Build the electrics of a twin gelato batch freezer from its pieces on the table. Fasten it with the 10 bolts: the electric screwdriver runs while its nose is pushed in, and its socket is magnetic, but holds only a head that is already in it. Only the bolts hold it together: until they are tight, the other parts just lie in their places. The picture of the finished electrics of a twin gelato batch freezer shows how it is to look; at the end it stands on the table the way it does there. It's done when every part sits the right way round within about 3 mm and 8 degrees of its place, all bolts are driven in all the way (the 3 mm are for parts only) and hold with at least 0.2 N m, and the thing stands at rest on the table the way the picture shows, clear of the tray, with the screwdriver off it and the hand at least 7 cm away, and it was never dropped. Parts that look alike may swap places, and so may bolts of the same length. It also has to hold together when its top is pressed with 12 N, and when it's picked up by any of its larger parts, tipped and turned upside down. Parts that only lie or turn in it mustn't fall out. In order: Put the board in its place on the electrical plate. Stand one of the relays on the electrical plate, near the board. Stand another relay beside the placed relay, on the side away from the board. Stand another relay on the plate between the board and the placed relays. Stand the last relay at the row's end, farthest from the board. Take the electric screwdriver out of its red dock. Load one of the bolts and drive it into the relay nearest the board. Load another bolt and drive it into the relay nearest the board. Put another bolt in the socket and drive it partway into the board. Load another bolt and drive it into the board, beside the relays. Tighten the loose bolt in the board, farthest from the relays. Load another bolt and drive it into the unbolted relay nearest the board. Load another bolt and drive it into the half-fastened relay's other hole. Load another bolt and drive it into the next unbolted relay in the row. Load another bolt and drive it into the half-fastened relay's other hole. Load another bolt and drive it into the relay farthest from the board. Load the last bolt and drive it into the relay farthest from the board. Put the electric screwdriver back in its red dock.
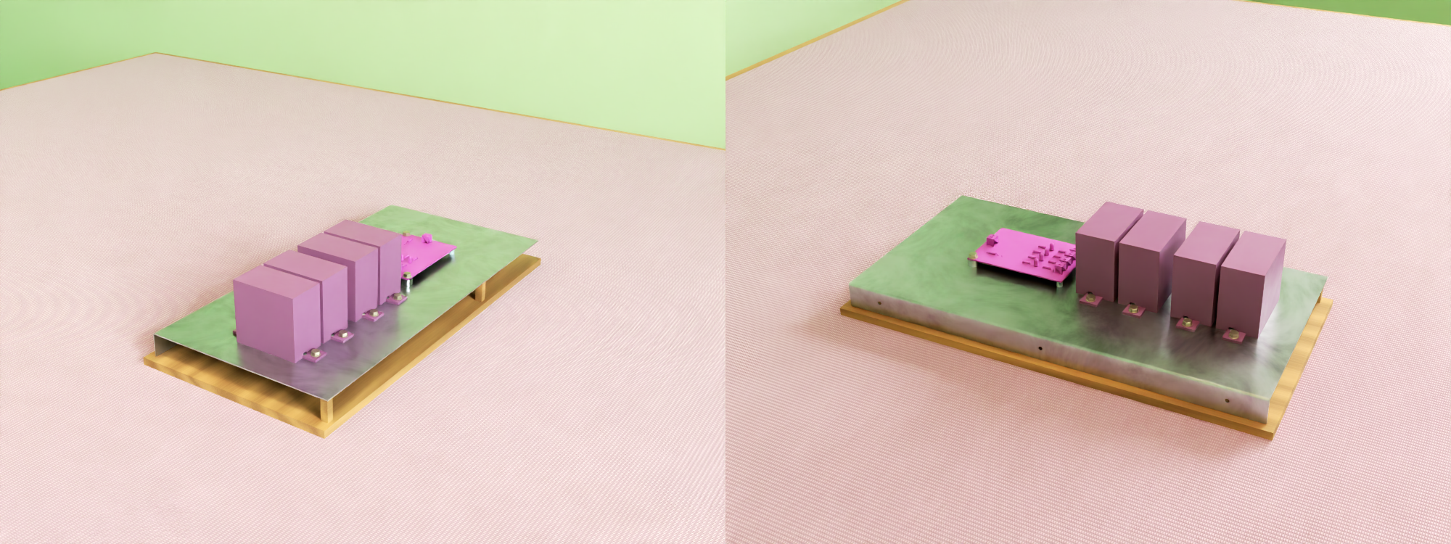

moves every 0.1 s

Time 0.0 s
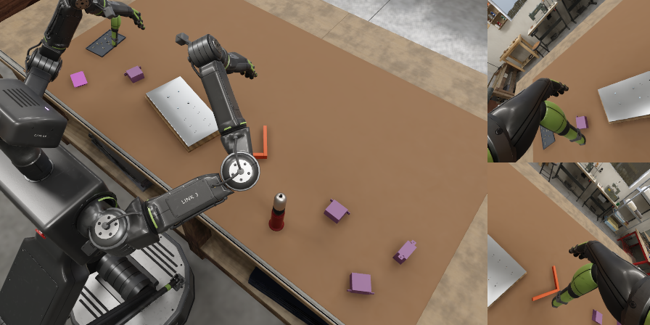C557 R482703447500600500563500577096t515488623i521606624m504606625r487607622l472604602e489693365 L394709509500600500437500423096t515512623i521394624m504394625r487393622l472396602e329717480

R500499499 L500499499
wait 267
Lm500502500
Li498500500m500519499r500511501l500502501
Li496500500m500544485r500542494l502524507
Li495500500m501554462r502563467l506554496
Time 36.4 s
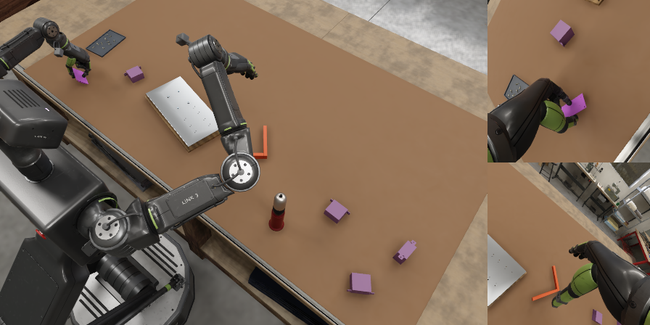C557 R482703447500600500563500577096t515488623i521606624m504606625r487607622l472604602e489693365 L327770525468593484417464457013t516473624i515436625m506455565r490458558l478459552e281717461

L496505497496500507500
Li501507499
hold
hold
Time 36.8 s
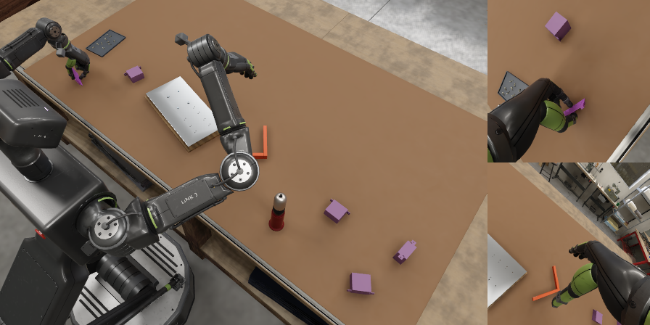C557 R481703447500600500563500578096t515488623i521606624m504606625r487607622l472604602e489693365 L325772524464591481419459458006t516469623i516443624m506455565r490458558l478459552e283719462

Lt500498500i500502500
Li500502500
Lt499498500i500503500
Lt499497500
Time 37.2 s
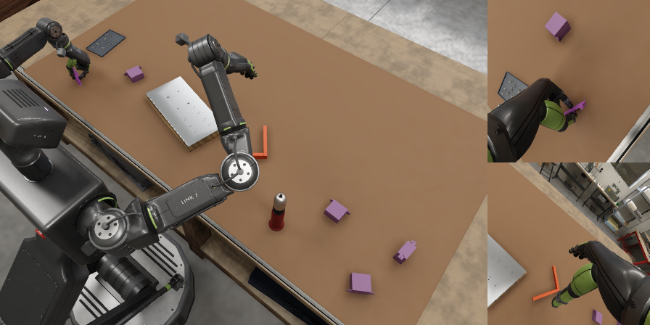C557 R482703447500600500563500577096t515488623i521606624m504606625r487607622l472604602e489693365 L326772524463591481419459458003t515468623i516445624m506455565r490458558l478459552e283719462

L501498499t500497500
Lt500497500
L502497500
L503497500t500503501i499493501m500501505r500501505l500501504
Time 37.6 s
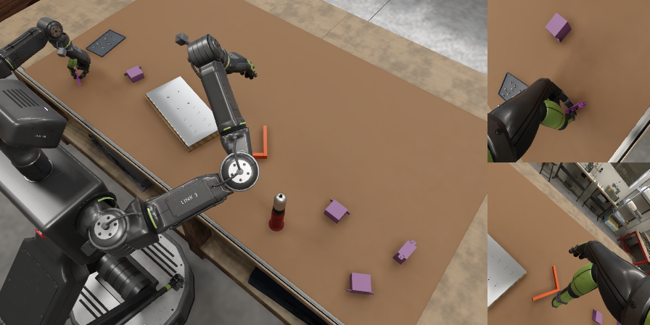C557 R481703447500600500563500577096t515488623i521606624m504606625r487607622l472604602e489693365 L326771525464591481419459458000t515464623i516445624m506455565r490458558l478459553e283719463

L500499499
Li499495501l500501503
Lm500500502r500500502l500500502
Lm500500502r500500502
Lm500500502r500500502l500500502
Lm500500502r500500502
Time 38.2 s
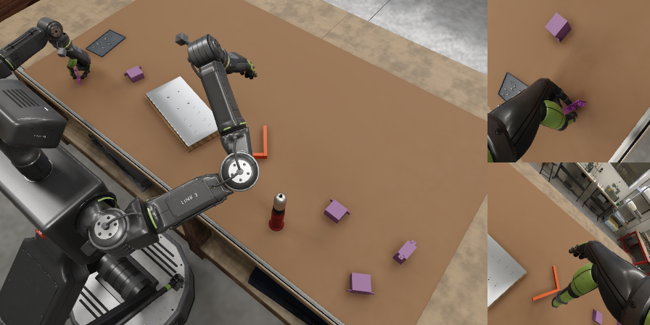C557 R482703447500600500563500577096t515488623i521606624m504606625r487607622l472604602e489693365 L326772525463591481419459458005t515468624i515439625m507457572r490459564l478460558e283719463

L500498498m500500502r500501502l501501502
Lm500500502
hold
L500498499
hold
L501497500
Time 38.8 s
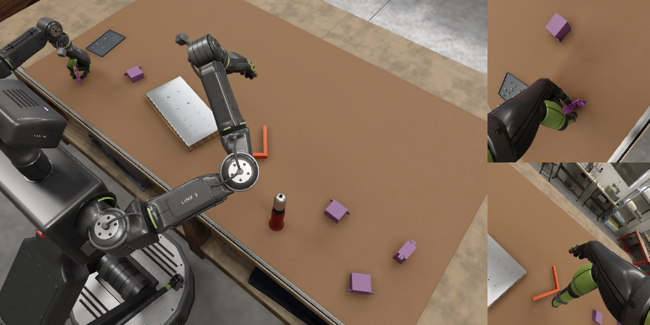C557 R482703447500600500563500577096t515488623i521606624m504606625r487607622l472604602e489693365 L326771524463591481419459458005t515468624i515439625m507457574r490460566l479461560e283719463

L504497500
L506497501
L508498503
L510498504
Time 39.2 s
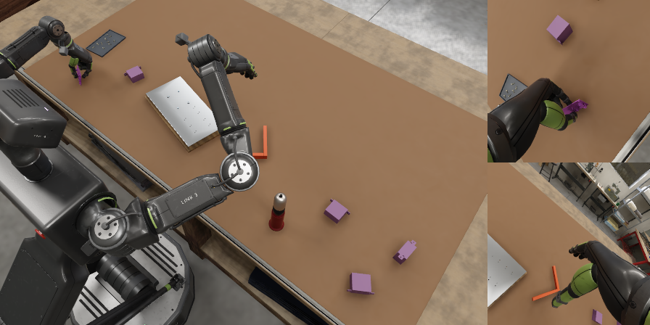C557 R482703447500600500563500577096t515488623i521606624m504606625r487607622l472604602e489693365 L328771525464591481419459458005t515468624i515439625m507457574r490460566l479461560e285720464

L511498504
L510498503
L509498504
L510498504
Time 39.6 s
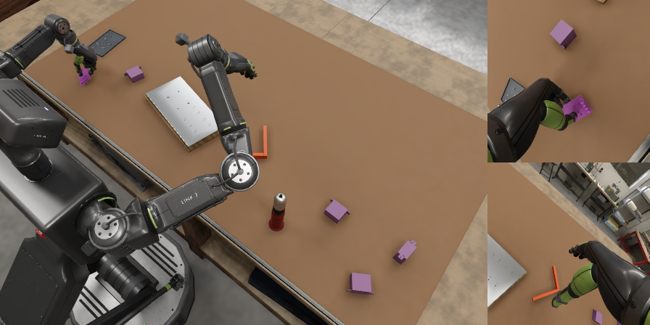C557 R482703447500600500563500577096t515488623i521606624m504606625r487607622l472604602e489693365 L333771528464591481419459458005t515468624i515439625m507457574r490460566l479461560e290723466

L510498504
L510498504
L509496504501500499500
L508492503503500497500
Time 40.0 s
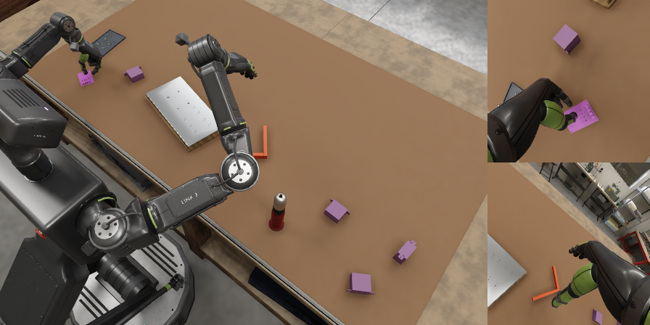C557 R482703447500600500563500577096t515488623i521606624m504606625r487607622l472604602e489693365 L336770530464591481419459458005t515468624i515439625m507457574r490460566l479461560e294724469

L504487501505500493500
L501483500506500488500
L498480499507500485500
L497477498508500483500
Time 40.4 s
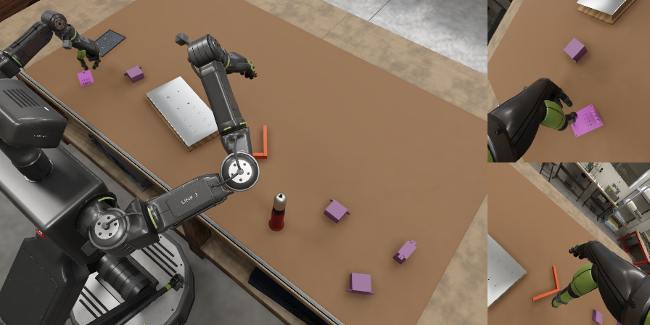C557 R481703447500600500563500577096t515488623i521606624m504606625r487607622l472604602e489693365 L338765531476596488414473456005t515468624i515439625m507457574r490460566l479461560e287721465

L498477497509500483500
L499479497508500484500
L499483498506500487500
L499487499504500491500
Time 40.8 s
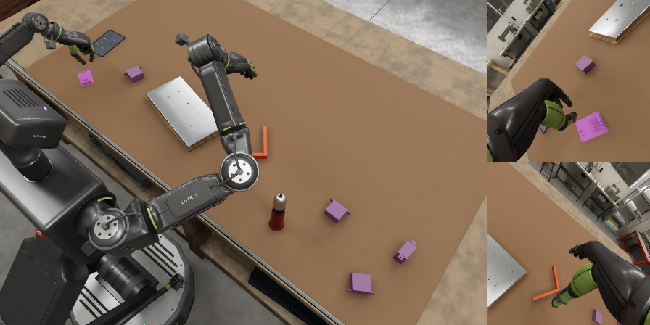C557 R481703447500600500563500577096t515488623i521606624m504606625r487607622l472604602e489693365 L338756531501600501411501454005t515468624i515439625m507457574r490460566l479461560e277712458

L500492499503499495500
hold
L500499498500500500500
hold
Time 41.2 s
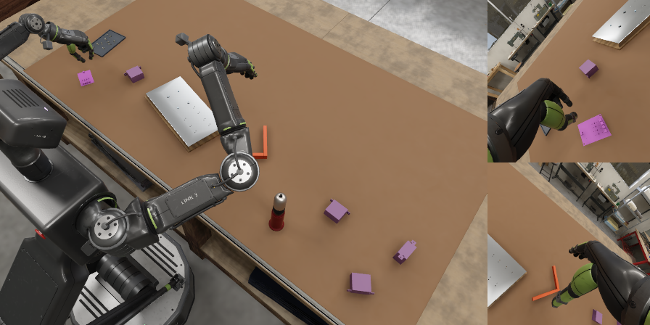C557 R482703447500600500563500577096t515488623i521606624m504606625r487607622l472604602e489693365 L338754531505600503412506454005t515468624i515439625m507457574r490460566l479461560e275709456

hold
L500498499
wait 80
Li500499501
Lt499505501i500494501m499499503
Lt499517503i501481503m498493526
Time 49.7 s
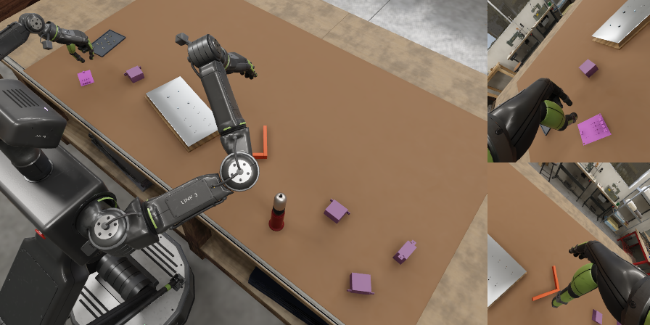C557 R482703447500600500563500577096t515488623i521606624m504606625r487607622l472604602e489693365 L338754531505600503412506454008t515469624i515437626m506456575r490460566l479461560e275709456

Lt500533501i504467501m498470545
Lt501536498i507467498m498450542
Lt501526496i506478496m501448522
Lt500513497i504488497m503472506
